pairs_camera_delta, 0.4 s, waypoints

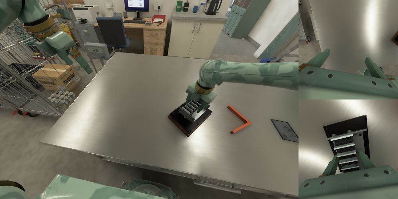R 227 34 515, 1 64 77, 62 60 -51, 61. L -278 -132 390, 10 49 86, 87 38 -32, 110. Base. Head 10 50. Camera 505, 0 -64 -77

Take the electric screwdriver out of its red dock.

R: position x=-1 y=-5 z=-6 rotation rx=+0.0 ry=+0.0 rz=+0.0 grip=-1 | L: position x=+0 y=+0 z=+0 | base forward=+0 left=+0 turn_left=+0.0
